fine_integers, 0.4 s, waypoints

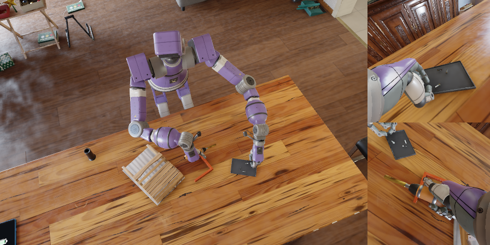R 476 -42 840, -56 8 -83, 83 9 -55, 0, tips 66 96 78, 21 31 75, 5 28 62, -11 27 53. L 634 262 780, -5 -20 -98, -97 24 0, 0, tips 17 -36 107, 18 -58 108, 6 -43 75, -10 -41 66. Base. Camera 1224 -250 2397, -52 12 -84, 34 94 -7
47591,-4159,83978,-17887,-19065,4653,0,6601,9564,7846,2134,3138,7498,516,2812,6200,-1123,2706,5328,63379,26225,77952,18273,-23391,1932,32,1742,-3555,10660,1844,-5847,10783,643,-4326,7456,-995,-4069,6581,0,0,0

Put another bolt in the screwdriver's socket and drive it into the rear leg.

47619,-4162,84095,-17891,-19021,4699,0,6348,9609,7996,2169,3206,7038,567,3016,5905,-1145,2969,5016,63041,24434,77229,18336,-23457,1929,22,1718,-3577,10620,1814,-5809,10812,638,-4330,7497,-994,-4086,6592,-12,42,4
